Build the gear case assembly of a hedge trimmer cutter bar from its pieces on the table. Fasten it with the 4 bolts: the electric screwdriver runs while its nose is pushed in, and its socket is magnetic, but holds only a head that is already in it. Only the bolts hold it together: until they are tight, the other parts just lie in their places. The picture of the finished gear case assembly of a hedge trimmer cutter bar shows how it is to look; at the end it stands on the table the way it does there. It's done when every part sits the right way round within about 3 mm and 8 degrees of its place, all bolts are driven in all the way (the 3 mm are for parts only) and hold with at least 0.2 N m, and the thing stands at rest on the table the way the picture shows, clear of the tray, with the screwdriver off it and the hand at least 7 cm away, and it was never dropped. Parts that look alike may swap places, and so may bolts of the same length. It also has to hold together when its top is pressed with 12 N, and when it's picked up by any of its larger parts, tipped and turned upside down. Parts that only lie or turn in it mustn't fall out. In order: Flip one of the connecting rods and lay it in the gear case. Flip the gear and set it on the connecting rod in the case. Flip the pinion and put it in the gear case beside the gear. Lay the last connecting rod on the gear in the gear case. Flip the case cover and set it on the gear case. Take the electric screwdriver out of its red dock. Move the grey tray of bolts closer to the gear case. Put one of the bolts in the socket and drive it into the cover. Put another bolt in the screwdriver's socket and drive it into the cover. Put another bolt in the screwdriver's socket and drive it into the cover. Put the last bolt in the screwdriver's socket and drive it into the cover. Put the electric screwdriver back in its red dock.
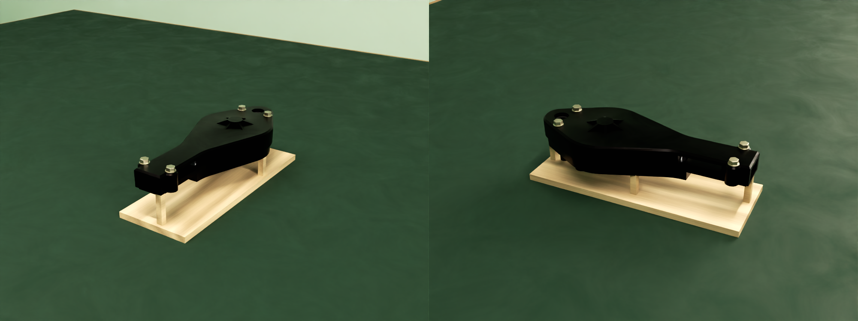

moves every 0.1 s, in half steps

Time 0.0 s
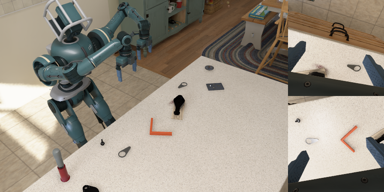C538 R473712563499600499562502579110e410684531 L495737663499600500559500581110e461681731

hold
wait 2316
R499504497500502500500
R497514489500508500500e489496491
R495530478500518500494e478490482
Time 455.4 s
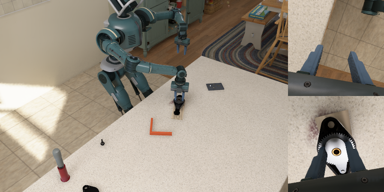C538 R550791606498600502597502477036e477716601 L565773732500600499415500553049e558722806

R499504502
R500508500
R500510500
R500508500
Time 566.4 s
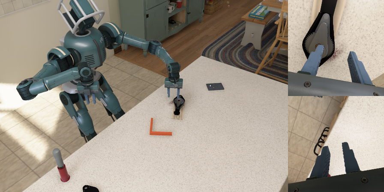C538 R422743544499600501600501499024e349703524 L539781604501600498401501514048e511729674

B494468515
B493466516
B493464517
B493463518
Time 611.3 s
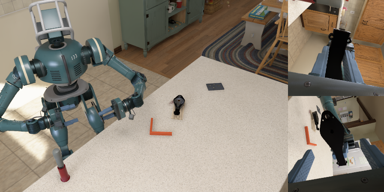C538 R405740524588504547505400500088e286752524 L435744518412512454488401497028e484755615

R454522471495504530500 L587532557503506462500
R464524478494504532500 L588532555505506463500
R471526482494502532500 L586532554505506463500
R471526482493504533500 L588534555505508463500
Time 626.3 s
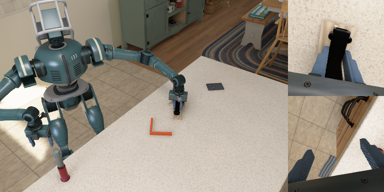C538 R360774496499600501600501495088e286725512 L544791585500600499402500520028e497729642

L501502498500500500500
hold
hold
L500500500
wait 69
L500500500500500500515
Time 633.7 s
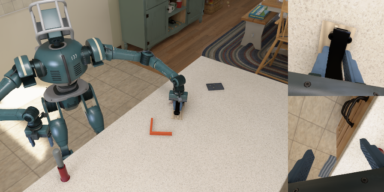C538 R360774496499600501600501495088e286725512 L544792585500600500402500520028e497730642

L500500500500500500510
hold
hold
R500498504500502500503 L500498500
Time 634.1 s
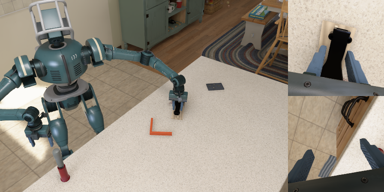C538 R360774496499600501600501495088e286725512 L544792585500600500402500519038e497730642

R497490512500506500500 L500492500
R494478529500514500490 L500482500
R492464547500524500500 L500470500
R493454552500532500486 L500462500
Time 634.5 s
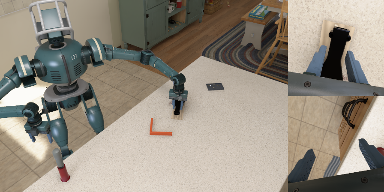C538 R359770502499600501599501485081e284724512 L544788585500600500402500520038e498728642

R500446545500534500500 L501460498
R512444522500536500495 L501466498
R530446490502536501500 L500476500
R544450459502534501496e550472473 L499486502
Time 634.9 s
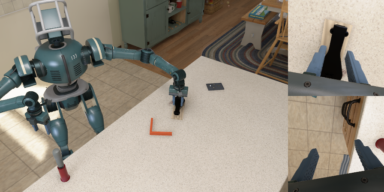C538 R360760507499600501593501464070e287721510 L544782584500600499402500520038e498726643

R552456440500528500500e553456472 Le499500502
R553464431500522500497
R554470425500520500500e559466478
R556472422500518500500e561460482
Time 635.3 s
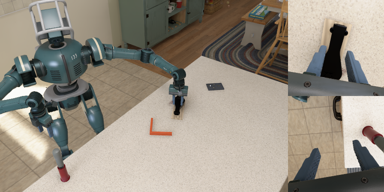C538 R372751493499600502583502445063e299714505 L544780585500600500402500520038e498726643

R556472419498516499500 Le500502500
R553476420498516499495e570478487
R550480420498516499500 Le502512501
R547480426498514499500e567476495
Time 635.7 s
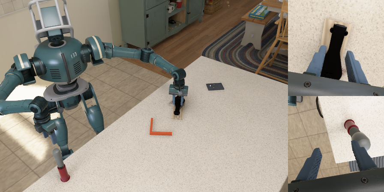C538 R383745476500600502576502435058e314708502 L544780584500600499402500520038e498725643

R541498438498512499500
R534502450498508499500
R516520475497504501500
R505520492497500501503
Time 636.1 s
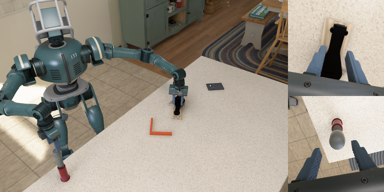C538 R390746466499600502571502430058e324706501 L544780585500600500402500520038e498726643

R499514497498500499500 L500500500
R498504499
R500502500500500500495
hold
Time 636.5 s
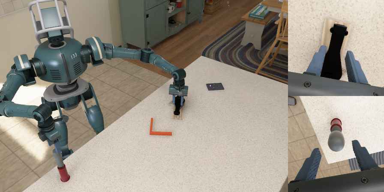C538 R389747466500600502571501430056e324707501 L544780585500600500402500520038e498726643

hold
hold
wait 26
R500508500
R500518500
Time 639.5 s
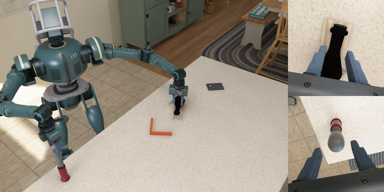C538 R390748466500600502571501430056e324707501 L544780585500600500402500520038e498726643

R500534500
R501546498
R500554500
R499558502
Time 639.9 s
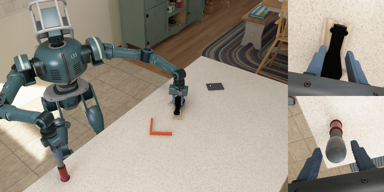C538 R390758466499600502571502430056e323711501 L544780585500600500402500520038e498726643

R500558500
R501556498499500502500
R500546500
R500532500
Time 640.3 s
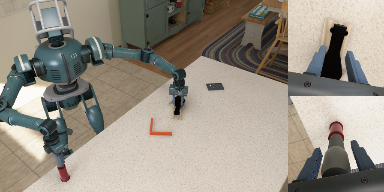C538 R390769466499600501571502430056e323716502 L544780585500600500402500520038e498726643

R498516499
hold
R500500500
R500500500500500500460
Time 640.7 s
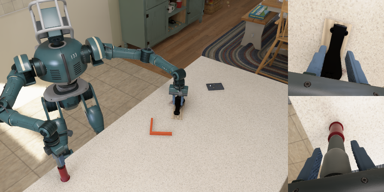C538 R389770465499600501571502430056e323717502 L544780585500600500402500520038e498726643

R500500500500500500460
R500500500500500500460
R500500500500500500460
R500500500500500500490
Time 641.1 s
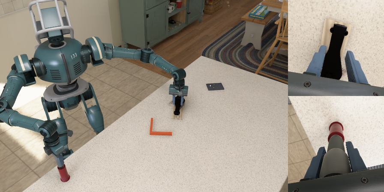C538 R389770465499600501571502430038e323717502 L544780585500600500402500520038e498726643

R500500500500500500490
R500500500500500500490
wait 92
R499498502
R499488502
R499474502
R500450500
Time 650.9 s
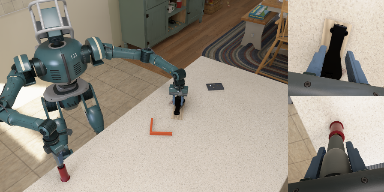C538 R389767466499600501571502430038e322717502 L544780584500600500402500520038e498726643

R503432499
R503426499
R500428500
R500432500
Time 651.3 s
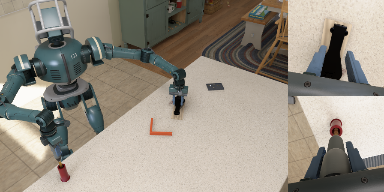C538 R389753465499600501571502430038e323710501 L544780585500600500402500520038e498726643

R502434501
R508434510
R518434521e512462503
R538450545e518462505 Le499500502
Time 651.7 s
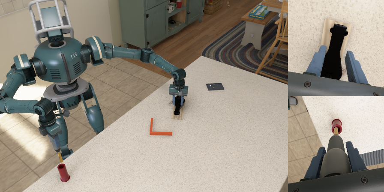C538 R392739468499600501571502430038e326703502 L544780584500600500402500519038e498725643

R554474567501500498500
R561496576
R560496573
R545500557
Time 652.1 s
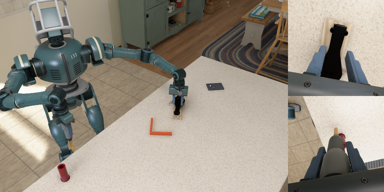C538 R403738482499600501571501430038e332701502 L544780585500600500402500520038e498726643

R527498536
R513498517
hold
hold
hold
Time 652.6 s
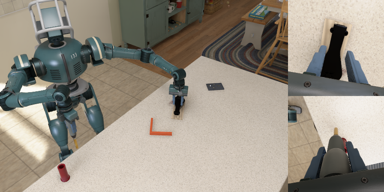C538 R407738487499600502571501430038e335701503 L544780585500600500402500520038e498726643

hold
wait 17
B499502500
B498505499
B496508498
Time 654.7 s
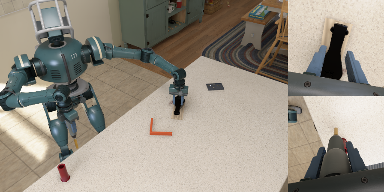C538 R407738487500600502571502430038e335701504 L545780585500600500402500520038e498726643

B494512497
B492515497
B491518496
B490521496
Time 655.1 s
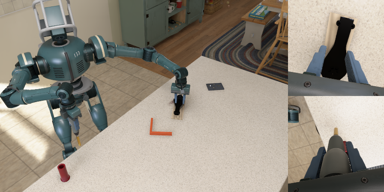C538 R409738491500600502571502429038e338701509 L548780588500600500402500520038e502726647

B488525495
B487527495
B486530494
B485532493
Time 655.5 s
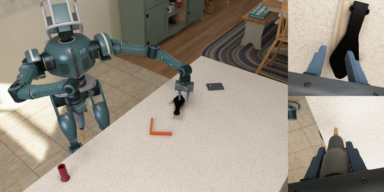C538 R415738501500600502569501428038e344701519 L555780596500600500402500522038e510726655

B483534493
B482535493
B482537493
B482539492
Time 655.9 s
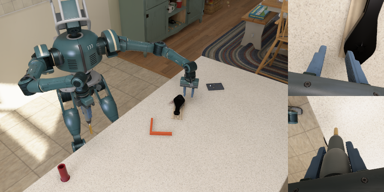C538 R422738514500600502568501427038e351701533 L564780605500600500403500524038e521726665

B481540492
B480540491
B480540491
B480541491
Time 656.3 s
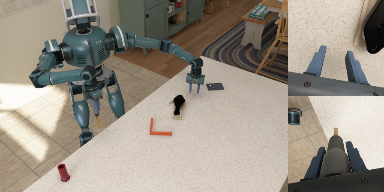C538 R431738527500600502566501425038e360701549 L575780615500600500404500526038e533726677

B481541492
B481541492
B481540492
B481539492
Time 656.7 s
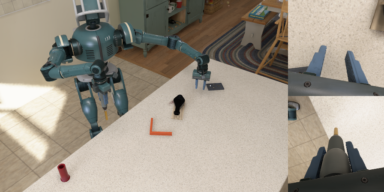C538 R440738541500600502564502423038e370701564 L586780625499600500404500529038e546726688

B482538492
B482536493
B483535493
B484533493
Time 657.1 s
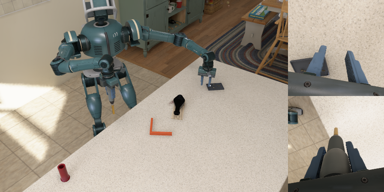C538 R448738551500600502563502422038e379701577 L596781633499600500405500531038e557726697

B486530493
B487527494
B488525495
B489523496
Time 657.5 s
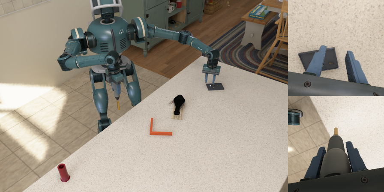C538 R455738562500600502561501421038e386701588 L605780641499600500405500533038e567726704

B490520496
B492516497
B493513497
B495510498
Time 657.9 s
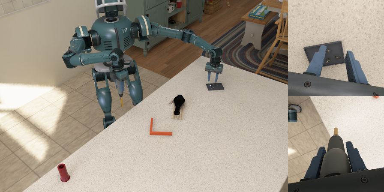C538 R459738567500600502560501420038e391701594 L609780644499600500406500533038e572726709

B497507499
hold
hold
hold
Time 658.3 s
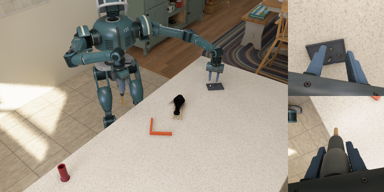C538 R461738569500600502560502420038e392701595 L611780646499600500406500534038e574726710

hold
hold
hold
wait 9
L500500500500502500505
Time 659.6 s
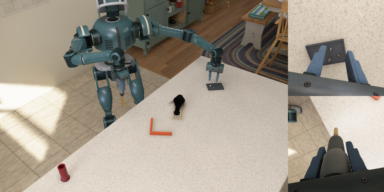C538 R461738569500600502560502420038e392701595 L611780646499600500406500534038e574726710

L501502503500508500500
L504504505500516500505
L506506509500524500500
L507508511500532500506
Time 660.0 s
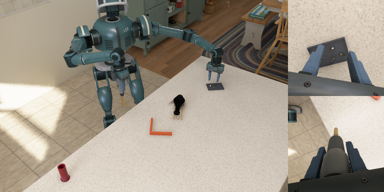C538 R461738569500600502560502420038e392701595 L612781647499600500410500543046e574726710

L508510514500536500500
L509510515500536500506
L509510515500536500500
L509508515498536499507
